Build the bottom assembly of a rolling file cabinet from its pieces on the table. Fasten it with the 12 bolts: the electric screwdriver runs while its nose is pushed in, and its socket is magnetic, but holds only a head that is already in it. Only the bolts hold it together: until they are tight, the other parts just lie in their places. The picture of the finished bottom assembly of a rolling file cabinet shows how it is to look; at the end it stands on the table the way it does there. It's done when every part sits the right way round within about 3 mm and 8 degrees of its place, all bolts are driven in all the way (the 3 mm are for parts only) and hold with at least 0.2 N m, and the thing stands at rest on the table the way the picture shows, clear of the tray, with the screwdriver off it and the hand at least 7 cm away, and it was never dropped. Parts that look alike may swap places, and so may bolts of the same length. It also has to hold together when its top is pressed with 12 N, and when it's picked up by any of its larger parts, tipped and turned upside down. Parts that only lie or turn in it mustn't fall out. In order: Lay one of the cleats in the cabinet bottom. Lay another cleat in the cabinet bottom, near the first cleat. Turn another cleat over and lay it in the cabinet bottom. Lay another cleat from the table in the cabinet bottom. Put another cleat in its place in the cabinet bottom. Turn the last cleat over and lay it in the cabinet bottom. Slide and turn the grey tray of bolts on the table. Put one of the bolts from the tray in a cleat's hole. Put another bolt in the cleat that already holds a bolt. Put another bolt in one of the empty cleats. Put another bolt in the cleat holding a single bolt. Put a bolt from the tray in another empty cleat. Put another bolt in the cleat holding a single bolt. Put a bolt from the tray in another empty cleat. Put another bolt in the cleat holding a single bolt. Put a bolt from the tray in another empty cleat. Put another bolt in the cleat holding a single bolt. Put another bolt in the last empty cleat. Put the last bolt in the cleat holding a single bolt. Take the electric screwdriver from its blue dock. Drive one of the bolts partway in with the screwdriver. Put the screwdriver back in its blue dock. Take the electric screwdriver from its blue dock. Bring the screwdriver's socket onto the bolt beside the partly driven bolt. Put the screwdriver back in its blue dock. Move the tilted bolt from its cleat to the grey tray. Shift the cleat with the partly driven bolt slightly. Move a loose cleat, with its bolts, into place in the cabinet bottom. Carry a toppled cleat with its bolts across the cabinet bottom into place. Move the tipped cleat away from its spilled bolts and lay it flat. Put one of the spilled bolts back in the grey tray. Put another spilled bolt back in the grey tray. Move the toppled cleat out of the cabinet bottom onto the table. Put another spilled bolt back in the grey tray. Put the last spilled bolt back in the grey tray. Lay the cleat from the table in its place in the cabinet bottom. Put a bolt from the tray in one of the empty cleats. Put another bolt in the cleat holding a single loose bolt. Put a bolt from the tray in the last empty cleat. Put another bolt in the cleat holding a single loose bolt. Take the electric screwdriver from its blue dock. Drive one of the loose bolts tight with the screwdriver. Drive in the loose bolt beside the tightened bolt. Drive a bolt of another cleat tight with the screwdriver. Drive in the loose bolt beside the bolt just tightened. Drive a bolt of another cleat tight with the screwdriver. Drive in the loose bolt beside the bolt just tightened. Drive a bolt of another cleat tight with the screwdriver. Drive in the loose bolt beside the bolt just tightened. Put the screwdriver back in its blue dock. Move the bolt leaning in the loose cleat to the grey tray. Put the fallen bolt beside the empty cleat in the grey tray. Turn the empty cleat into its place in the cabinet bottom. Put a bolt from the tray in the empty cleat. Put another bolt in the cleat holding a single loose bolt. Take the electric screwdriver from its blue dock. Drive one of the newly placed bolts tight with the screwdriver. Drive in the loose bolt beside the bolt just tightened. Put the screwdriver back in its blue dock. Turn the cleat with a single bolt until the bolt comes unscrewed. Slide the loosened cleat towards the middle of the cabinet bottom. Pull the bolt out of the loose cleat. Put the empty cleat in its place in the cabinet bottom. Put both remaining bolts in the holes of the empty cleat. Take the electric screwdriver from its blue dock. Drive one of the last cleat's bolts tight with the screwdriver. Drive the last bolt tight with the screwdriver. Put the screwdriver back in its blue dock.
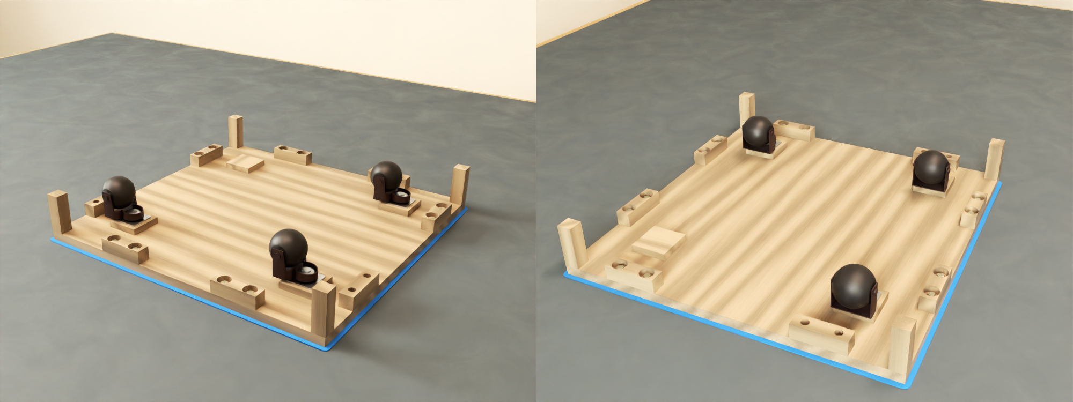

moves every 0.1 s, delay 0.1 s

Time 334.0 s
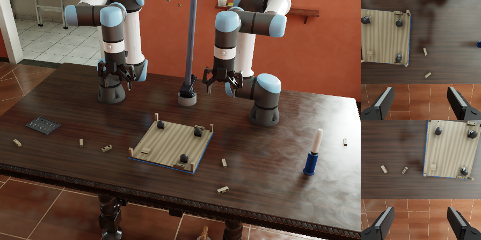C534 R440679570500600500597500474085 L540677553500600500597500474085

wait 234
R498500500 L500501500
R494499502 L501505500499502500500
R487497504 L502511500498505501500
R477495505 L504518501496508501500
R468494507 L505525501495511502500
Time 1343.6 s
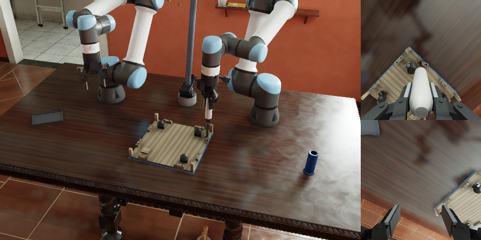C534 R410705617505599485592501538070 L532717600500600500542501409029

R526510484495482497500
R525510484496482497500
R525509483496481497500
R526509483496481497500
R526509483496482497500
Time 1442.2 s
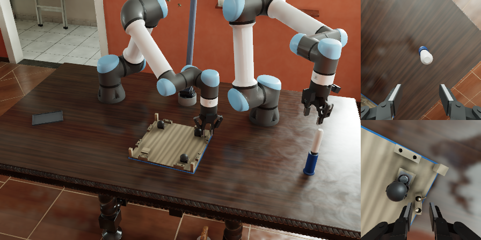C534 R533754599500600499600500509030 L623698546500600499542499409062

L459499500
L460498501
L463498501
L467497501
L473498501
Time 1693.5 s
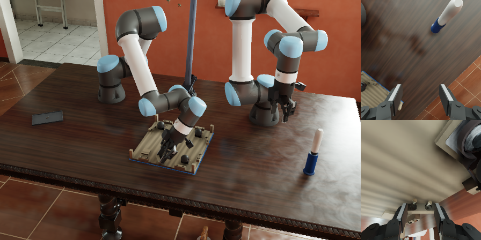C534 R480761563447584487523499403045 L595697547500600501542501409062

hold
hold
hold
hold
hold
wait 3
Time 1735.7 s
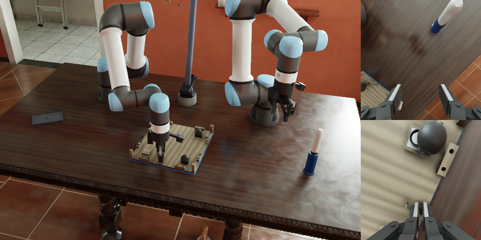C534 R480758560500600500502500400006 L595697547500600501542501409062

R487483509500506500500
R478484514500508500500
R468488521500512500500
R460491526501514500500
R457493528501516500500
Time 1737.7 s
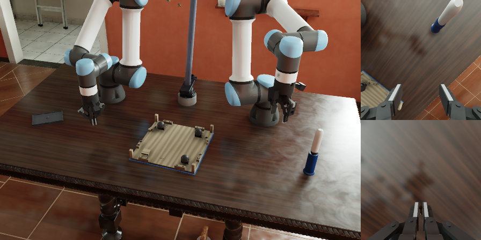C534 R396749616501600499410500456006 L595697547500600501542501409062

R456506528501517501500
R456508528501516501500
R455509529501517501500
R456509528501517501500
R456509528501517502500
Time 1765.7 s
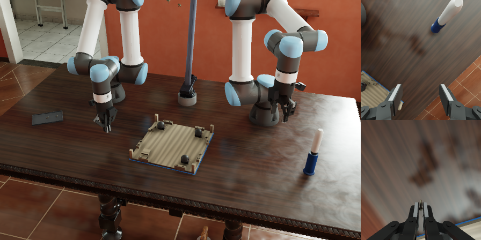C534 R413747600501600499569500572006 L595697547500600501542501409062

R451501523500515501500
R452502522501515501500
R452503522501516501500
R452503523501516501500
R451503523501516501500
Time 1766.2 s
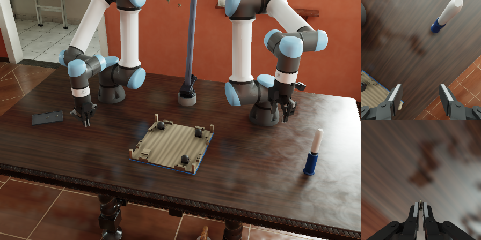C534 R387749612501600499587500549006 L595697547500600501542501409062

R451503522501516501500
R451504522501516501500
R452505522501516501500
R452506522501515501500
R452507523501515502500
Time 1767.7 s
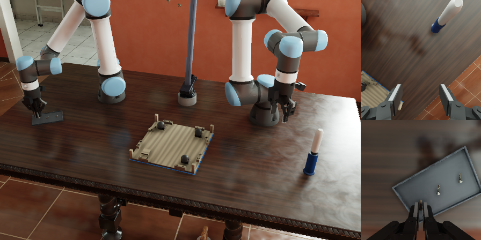C534 R322759644500600500597500476006 L595697547500600501542501409062

hold
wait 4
R500501500
R500502500
R500503499
R500504499
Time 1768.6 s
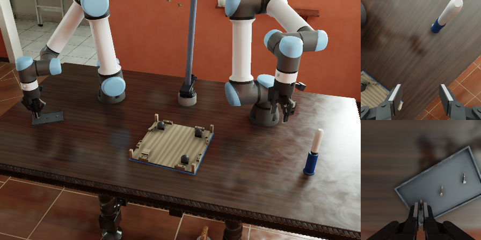C534 R322760644500600500597500476006 L595697547500600501542501409062

R500505500
R500506501
R499505500
R499505500
R500504500
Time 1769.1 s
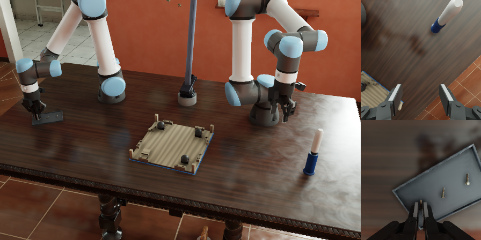C534 R321763644500600500597500476006 L595697547500600501542501409062

hold
R500500500
hold
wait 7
R500500500500500500515
R500500500500500500506
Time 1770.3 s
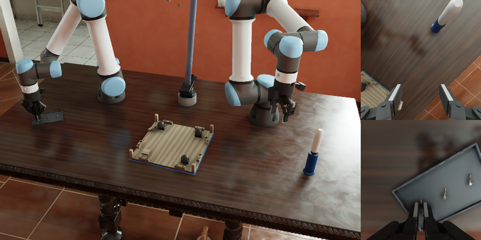C534 R321763644500600500597500476006 L595697547500600501542501409062

hold
hold
hold
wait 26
R500498500
R501495500
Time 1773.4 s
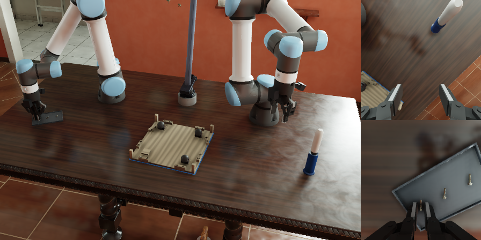C534 R321763644500600500597500476012 L595697547500600501542501409062

R505492499500502500500
R511489498500505500500
R521488497500508500500
R531488495500512500500
R539488494500515500500
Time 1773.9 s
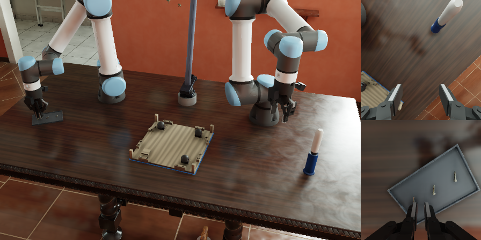C534 R328758643500600500594500467012 L595697547500600501542501409062

R544489494500518500500
R547491493500519499500
R548492492500519499500
R549492492500519499500
R548492492500519499514
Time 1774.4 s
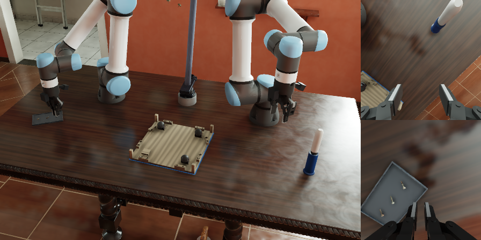C534 R353753639499600500578501437012 L595697547501600501542501409062

R549492491500519499500
R548493491500519499500
R547494491499519499500
R547494490499519499500
R548495490500519499500
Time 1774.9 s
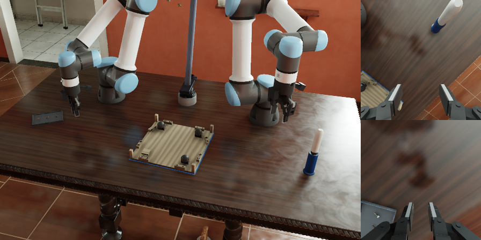C534 R379749635498600500551500414026 L595697547501600501542501409062

R549496491500519498500
R548497492499519498500
R547499492499519499500
R549501492500519499500
R550501492500519499500
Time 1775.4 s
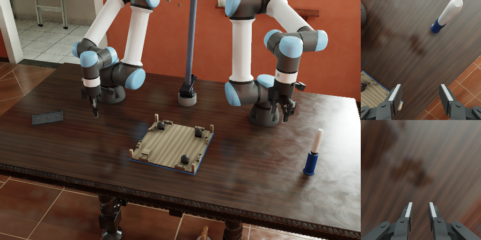C534 R405747630498600500517500401026 L595697547501600501542501409062

R550501492499519499500
R550503492499519498500
R550504491500519498500
R548505491500520499500
R547506491499520499500
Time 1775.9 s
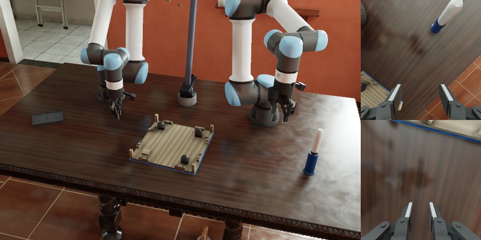C534 R431749625499600500481500402026 L595697547501600501542501409062

R548506491499519498500
R549507491500519498500
R549507491500519499500
R545507492499517499500
R538506492499515498500
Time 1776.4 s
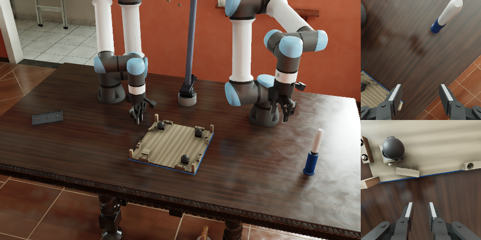C534 R457752621498600500447499415026 L595697547501600501542500409062

R528505494500511498500
R519503496500507499500
R510502497
R504501499499501499500
hold
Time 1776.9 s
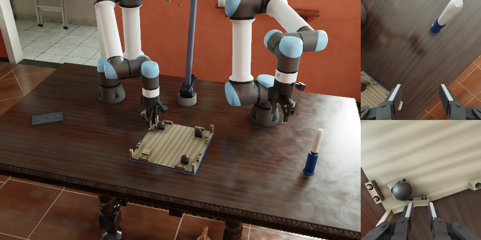C534 R468754619499600500435499424026 L595697547500600501542501409062

hold
hold
hold
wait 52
R500496500499500499500
R500492500498499497500
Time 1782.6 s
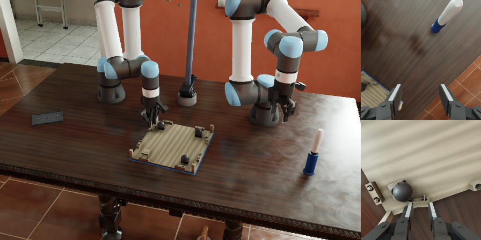C534 R468753619500600499435499424026 L595697547500600501542501409062

R499487502496499495500
R499485503494498493529
R499490504492497490500
R497499505491498488500
R498509504492498489500
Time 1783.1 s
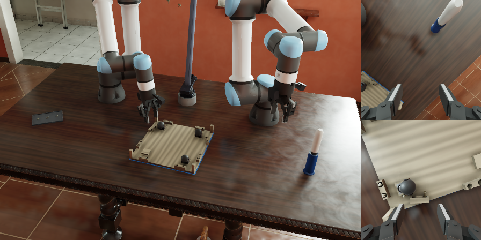C534 R467748621516598487438499421055 L595697547500600501542501409062

R499516504493498490500
R499517503495498493500
R499513502497499496500 L500500500
R500507500498500498500
R500502500499500499500
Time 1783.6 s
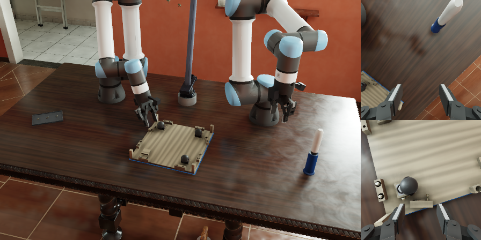C534 R467755622527594479440499420055 L595697547500600501542501409062

hold
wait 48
R501502499
R502505498
R503508497
R504510496
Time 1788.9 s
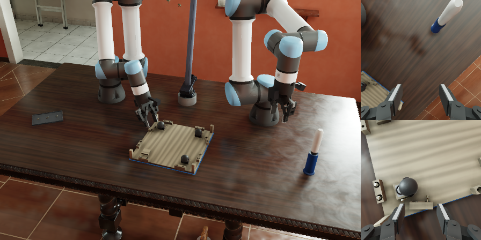C534 R467757621527594479440500420055 L595697547500600501542501409062

R502510498
R500508500
R499506500
R499504499
R500502500
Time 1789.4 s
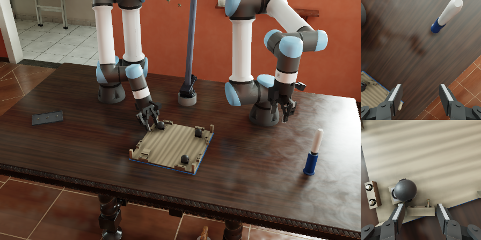C534 R468761620527594479440500420055 L595697547500600501542501409062

hold
R500500500
hold
R500500500500500500479
hold
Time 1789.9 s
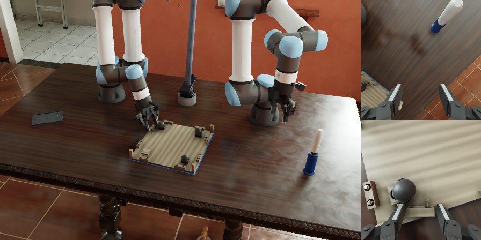C534 R468761620527594479440499420046 L595697547500600501542501409062

hold
hold
hold
hold
hold
hold
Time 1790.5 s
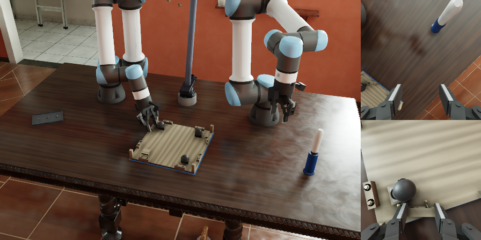C534 R468761620527594479440499420045 L595697547500600501542501409062

hold
hold
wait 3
R499500501
R497499502
R496499503
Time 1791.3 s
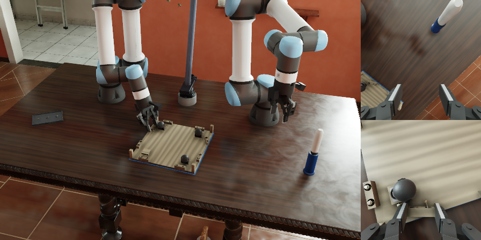C534 R468761621527594479440500420045 L595697547500600501542501409062

R496500504
R495500504
R495500503
R496500502
hold
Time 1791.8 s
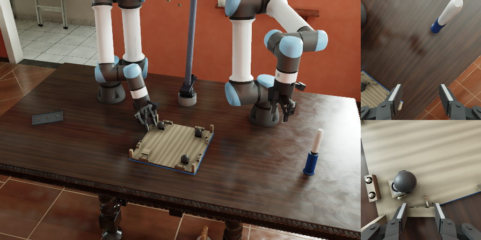C534 R465761623527594479440500420045 L595697547500600501542501409062

R499500501
hold
hold
hold
hold
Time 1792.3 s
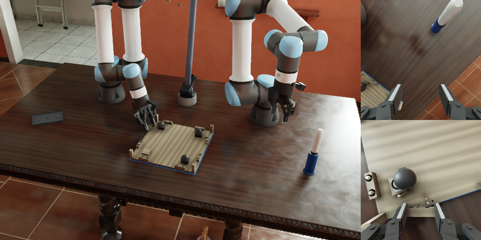C534 R465761623527594479440499420045 L595697547500600501542501409062

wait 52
R500499500
R500496500
R498493499
R492489499500499500500
R483488498500497500500
R471490496500496500500
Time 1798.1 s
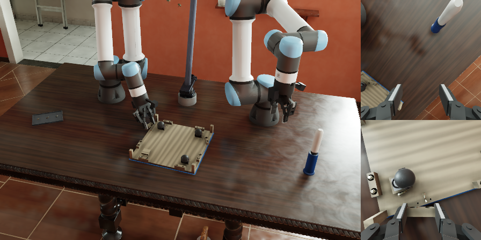C534 R462757623528594479441499419045 L595697547500600501542501409062

R460493494501494500500
R452497493501493501500
R448502492501493501500
R447506492500493501500
R450507492500493501500
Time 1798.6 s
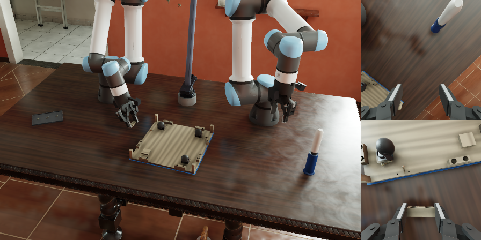C534 R439756619531594483451500413045 L595697547500600501542501409062

R455507493501493501500
R463507494501494502500
R474506495500496502500
R484504497500498501500
R493503499
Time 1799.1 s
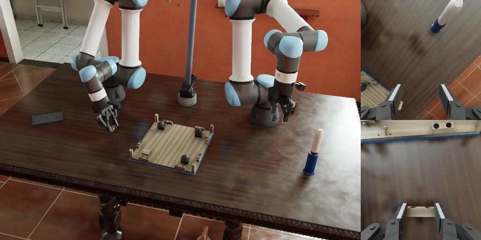C534 R419759616532594486460500408045 L595697547500600501542501409062

hold
hold
hold
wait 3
R500501500
R501503500
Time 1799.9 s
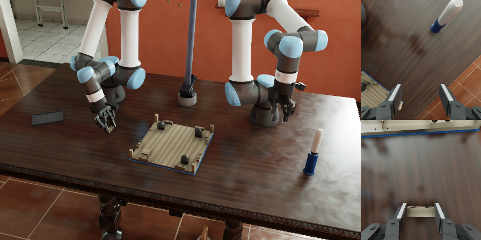C534 R418760616531594486461500408045 L595697547500600501542501409062

R501505500
R500506499
R500505499
R500504500
R500505500
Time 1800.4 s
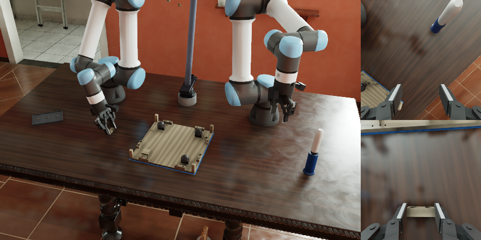C534 R418762616531594486461500408045 L595697547500600501542501409062

R500505500
R500505500
R500504500
R500500500
hold
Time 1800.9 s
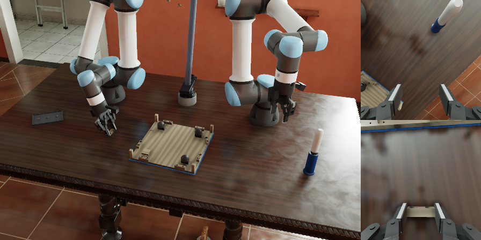C534 R418764616532594487461500408046 L595697547500600501542501409062

hold
hold
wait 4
R500500500500500500516
hold
hold
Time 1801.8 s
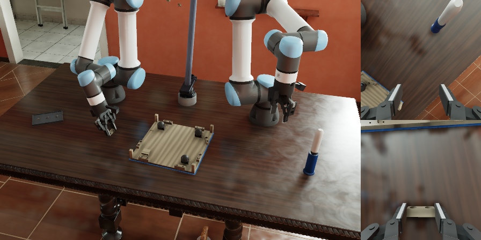C534 R418764616531594486461500408063 L595697547500600501542501409062

hold
hold
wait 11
R500498500
R500496500
R500491500
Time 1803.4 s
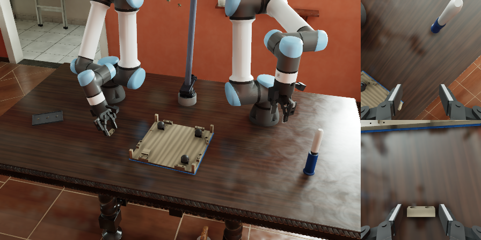C534 R418763616531594486461500408062 L595697547500600501542501409062

R501484500500499501500
R505479500501499503500
R510476501502500504500
R518476501502500505464
R527480501503499506500
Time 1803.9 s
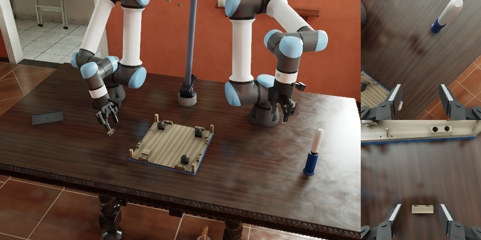C534 R423752616526596488461499408062 L595697547500600501542501409062

R535487501504499507500
R543495502503499507500
R547500503503499507500
R548501503503499507500
R547502503503499506500
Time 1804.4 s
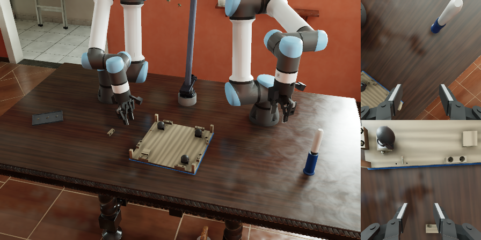C534 R443749617513599494462500407029 L595697547501600501542501409062

R545503503502499506500
R539506502502499506500
R532509501502499505500
R521510501502499503500
R512509500501499501500
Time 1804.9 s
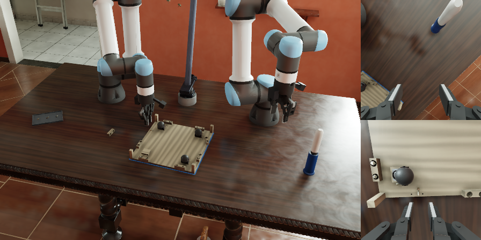C534 R465752618500600499464500407026 L595697547501600501542500409062

R505507500
R501503500500500500500
hold
R500500500
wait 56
R501500500500500500486
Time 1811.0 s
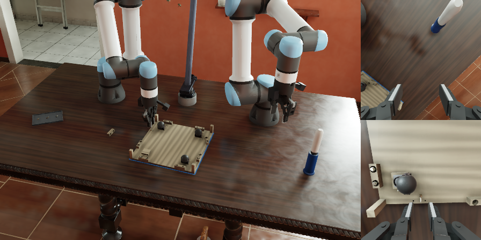C534 R466754618500600500465500406026 L595697547500600501542501409062

hold
R501500499
R501499499500501500500
R501499500
R501500500
